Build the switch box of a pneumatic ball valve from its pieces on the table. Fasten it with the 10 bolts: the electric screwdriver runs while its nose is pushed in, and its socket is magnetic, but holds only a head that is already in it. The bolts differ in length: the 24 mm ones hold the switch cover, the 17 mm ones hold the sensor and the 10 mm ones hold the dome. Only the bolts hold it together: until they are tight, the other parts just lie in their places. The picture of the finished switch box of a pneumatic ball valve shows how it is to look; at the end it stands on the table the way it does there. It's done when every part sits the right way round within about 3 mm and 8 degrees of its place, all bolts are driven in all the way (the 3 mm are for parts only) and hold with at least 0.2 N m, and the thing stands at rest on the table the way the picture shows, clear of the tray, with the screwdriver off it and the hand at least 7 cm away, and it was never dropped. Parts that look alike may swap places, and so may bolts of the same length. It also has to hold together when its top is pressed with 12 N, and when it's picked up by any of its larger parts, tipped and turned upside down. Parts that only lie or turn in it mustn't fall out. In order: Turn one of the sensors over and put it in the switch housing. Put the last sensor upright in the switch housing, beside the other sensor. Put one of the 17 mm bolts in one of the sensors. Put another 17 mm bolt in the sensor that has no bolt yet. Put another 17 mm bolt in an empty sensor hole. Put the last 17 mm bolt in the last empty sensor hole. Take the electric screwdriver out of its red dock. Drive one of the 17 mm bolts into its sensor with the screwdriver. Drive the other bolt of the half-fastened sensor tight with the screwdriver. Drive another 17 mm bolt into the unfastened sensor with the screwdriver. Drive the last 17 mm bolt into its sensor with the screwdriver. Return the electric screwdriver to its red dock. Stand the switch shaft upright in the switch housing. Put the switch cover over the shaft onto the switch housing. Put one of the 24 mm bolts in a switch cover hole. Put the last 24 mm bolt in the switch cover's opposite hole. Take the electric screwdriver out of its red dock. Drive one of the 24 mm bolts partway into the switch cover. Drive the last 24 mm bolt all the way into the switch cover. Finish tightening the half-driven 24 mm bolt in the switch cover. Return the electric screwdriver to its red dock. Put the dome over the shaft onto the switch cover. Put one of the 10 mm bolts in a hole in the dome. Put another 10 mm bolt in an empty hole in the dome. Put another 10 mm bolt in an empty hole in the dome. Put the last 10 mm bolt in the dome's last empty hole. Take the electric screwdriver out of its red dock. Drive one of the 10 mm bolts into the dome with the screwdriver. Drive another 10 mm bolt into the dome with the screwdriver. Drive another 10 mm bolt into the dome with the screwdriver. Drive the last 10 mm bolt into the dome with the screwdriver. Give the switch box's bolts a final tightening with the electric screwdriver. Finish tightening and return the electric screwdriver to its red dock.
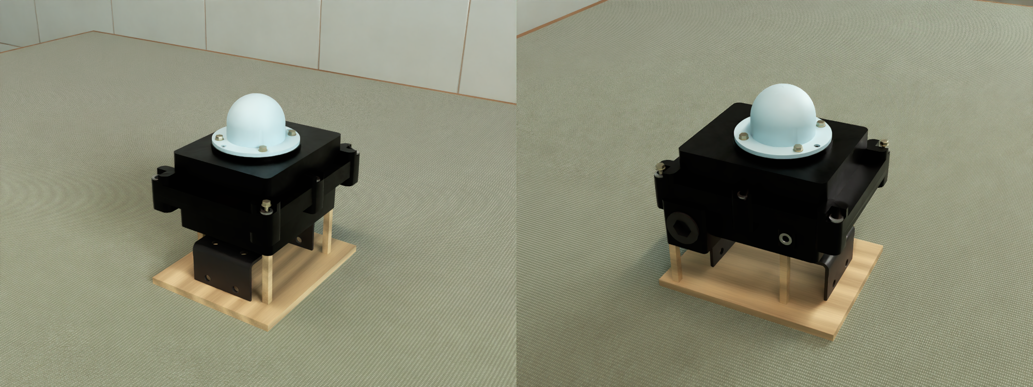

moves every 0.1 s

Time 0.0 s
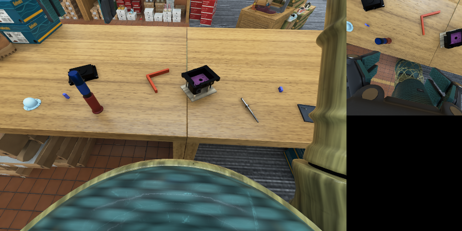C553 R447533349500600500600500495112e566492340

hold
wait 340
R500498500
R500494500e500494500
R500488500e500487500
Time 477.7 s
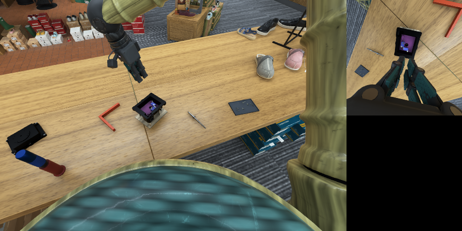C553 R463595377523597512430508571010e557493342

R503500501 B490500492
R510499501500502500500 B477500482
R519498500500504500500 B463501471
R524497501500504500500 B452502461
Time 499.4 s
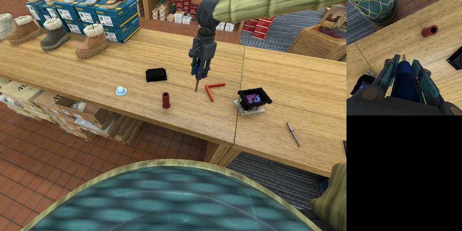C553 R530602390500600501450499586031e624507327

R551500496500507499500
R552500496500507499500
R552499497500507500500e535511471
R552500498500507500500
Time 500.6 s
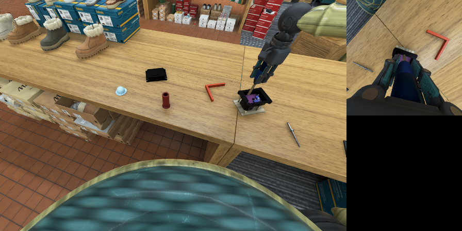C553 R598605386500600501478499597031e664524289

R536510498500505499500
R520512500
R507509501
hold
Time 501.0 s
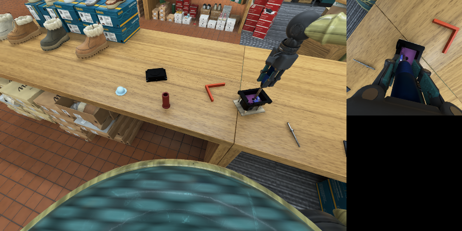C553 R606610386501600501481499598031e668528284

R499499500
hold
hold
hold
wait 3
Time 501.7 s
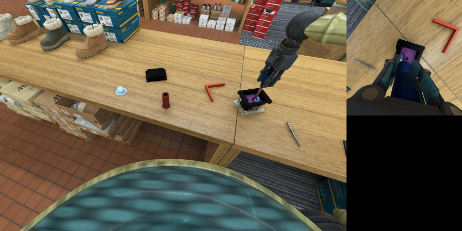C553 R606610386501600502481499598031e668528284

hold
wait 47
R501500500
R503501500
R504502500
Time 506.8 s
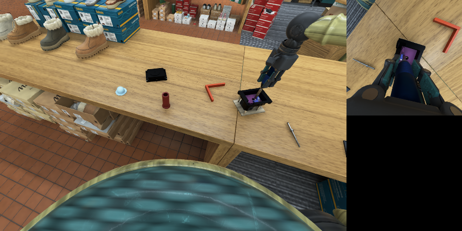C553 R607610386501600501481499598031e668529284

R504502501
R503502501
R502502500
R501502499
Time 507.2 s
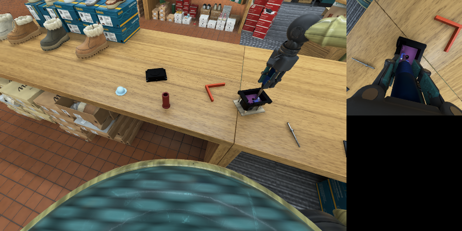C553 R609612386501600501481499598031e668529284

R500502499
R499501500
hold
hold
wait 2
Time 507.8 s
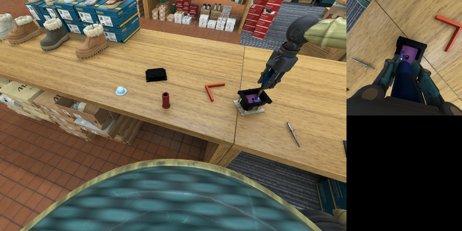C553 R609613386501600502481499598031e668530284

R499499500
R499500499
R499501499
R499502500
R499502500
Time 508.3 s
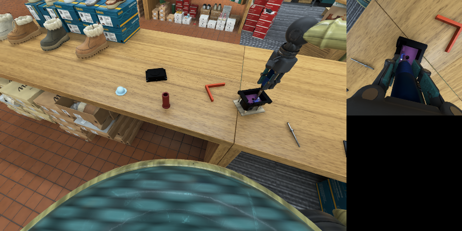C553 R609614386501600502481499598031e668530284

R499502500
hold
hold
hold
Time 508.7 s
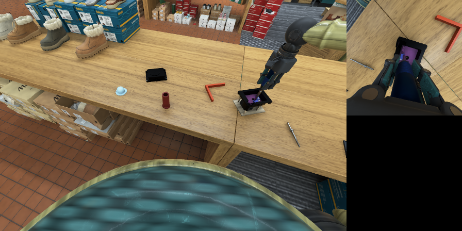C553 R608614386501600502481499598031e668530285

hold
R499501500
hold
R499502501
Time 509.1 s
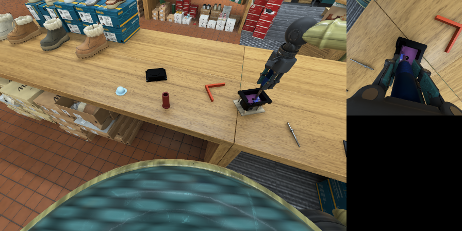C553 R608614386501600502481499598031e668530285

R499502501
R499501501
hold
hold
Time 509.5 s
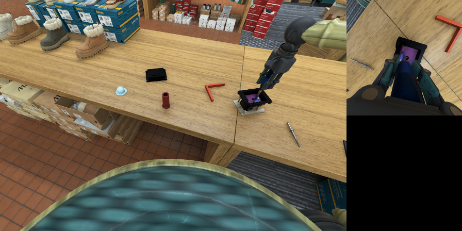C553 R608614387501600501481499598031e668529286

hold
hold
hold
hold
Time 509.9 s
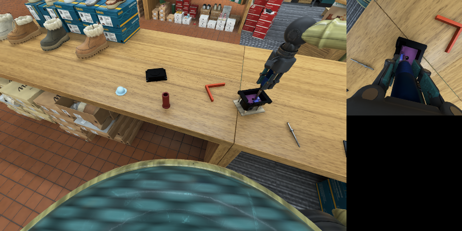C553 R608614387501600501481499598031e668529286

hold
hold
R500502500
R500504500
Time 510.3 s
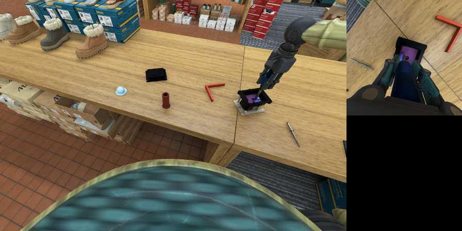C553 R608614387501600501481499598031e668530285

hold
R500504500
R499504500
R499504500
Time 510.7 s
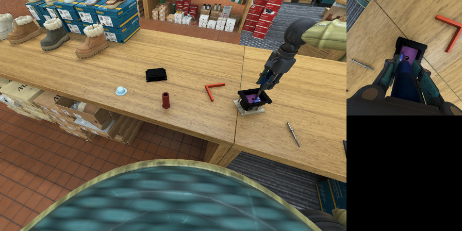C553 R608615387501600501481499598031e668530286

R500505500
hold
hold
R500505500
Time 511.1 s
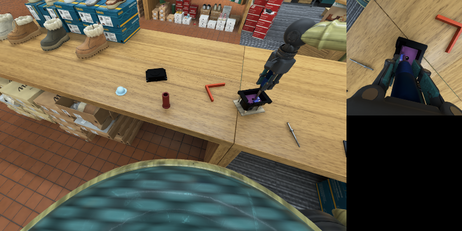C553 R608615387501600501481499598031e668530286

hold
hold
R500505500
R500506500
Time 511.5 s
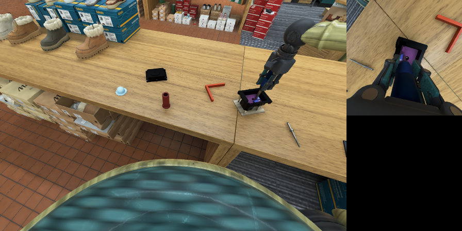C553 R608615387501600501481499598031e668530286

hold
hold
hold
hold
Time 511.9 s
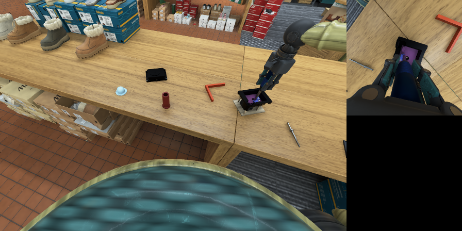C553 R608615387501600501481499598031e668530286

hold
hold
hold
R500505500
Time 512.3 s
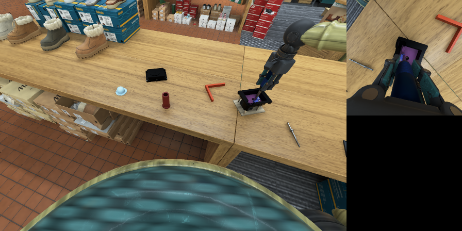C553 R608615387501600501481499598031e668530286

R500506500
hold
hold
hold
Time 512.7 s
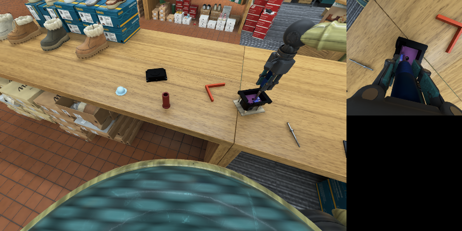C553 R608616387501600501481499598031e668530286

hold
hold
hold
hold
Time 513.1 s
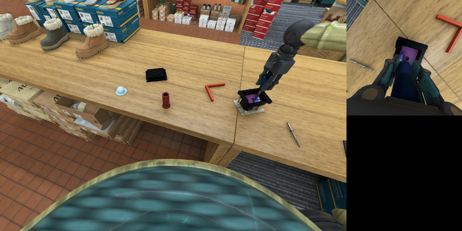C553 R608616387501600501481499598031e668530286

hold
hold
R500505500
R500506500
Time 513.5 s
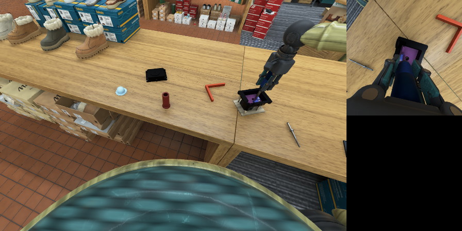C553 R608616387501600501481499598031e668530286

hold
hold
hold
hold
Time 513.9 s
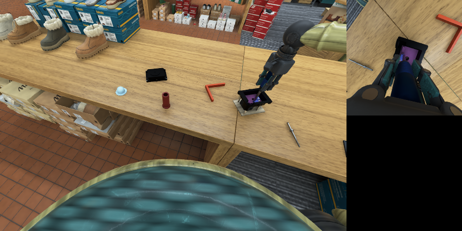C553 R608616387501600501481499598031e668530286

hold
hold
hold
R500506500
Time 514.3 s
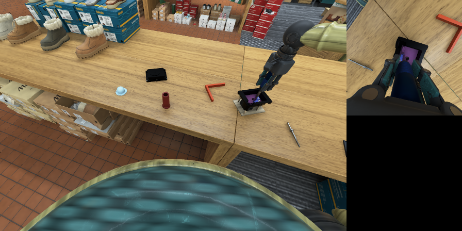C553 R608616387501600501481499598031e668530286

hold
hold
hold
hold
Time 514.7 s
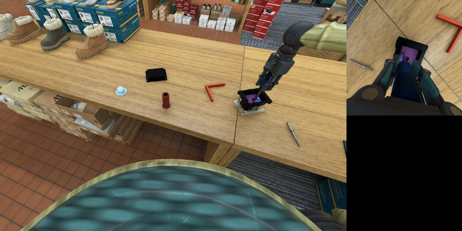C553 R608616387501600501481499598031e668530286

hold
hold
hold
hold
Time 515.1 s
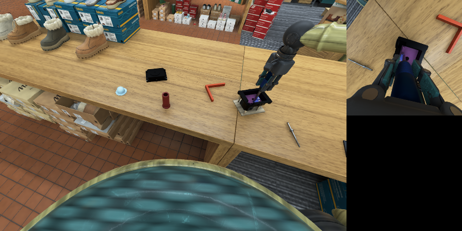C553 R608616387501600502481499598031e668530286

R500505500500501500500e460423510
hold
hold
R501504500
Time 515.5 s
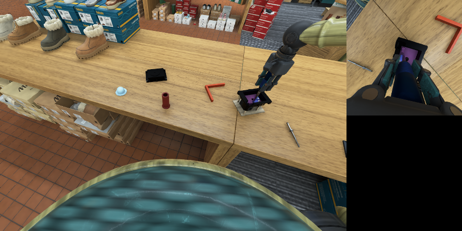C553 R608617387500600501481499598031e659511288

hold
hold
hold
hold
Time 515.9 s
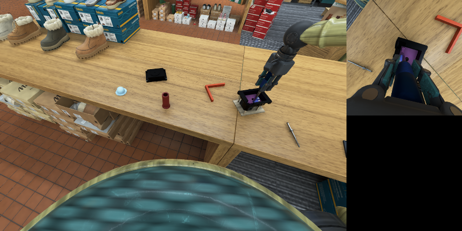C553 R608617387499600501481498598031e659512288

hold
hold
hold
hold
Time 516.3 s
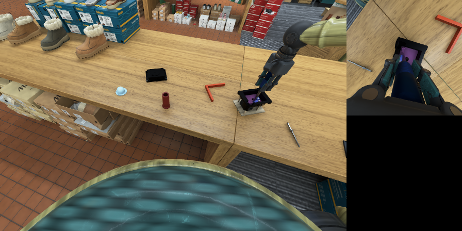C553 R608617387500600501481499598031e658511288

hold
R501502500
R501497499
R500493499
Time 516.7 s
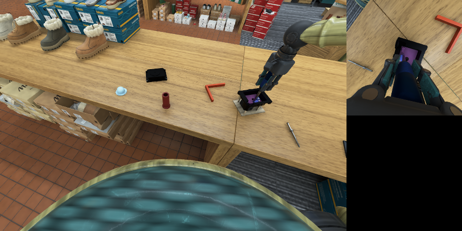C553 R608616387500600501481499598031e658511287

R500490499
R502484499
R505477497
R507480496
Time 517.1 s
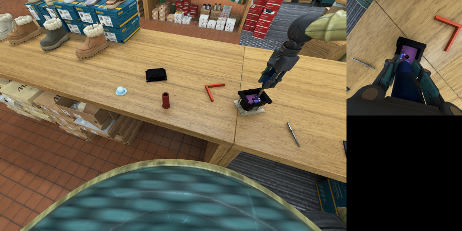C553 R609610386501600502481499598031e658509284

R507493497e505504493
R505504499
R502505500
hold
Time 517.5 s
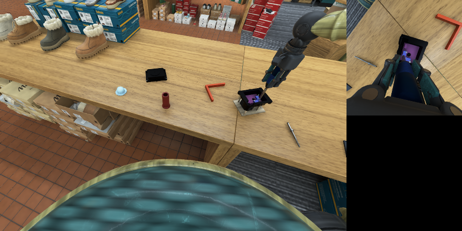C553 R612610385501600501481499598031e660510282

hold
R499498499
hold
hold
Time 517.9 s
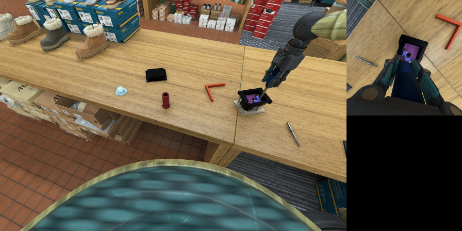C553 R612609385501600501481499598031e660510282

hold
hold
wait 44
R501500500
R503501500500500501500
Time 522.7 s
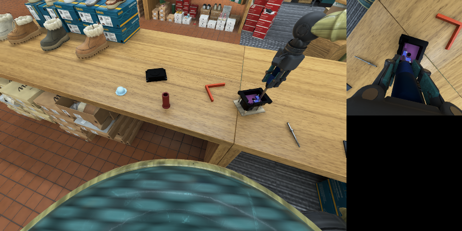C553 R612610385501600501481499598031e660510282

R504502500
R504502500500500501500
R503502500500500501500
R502503499
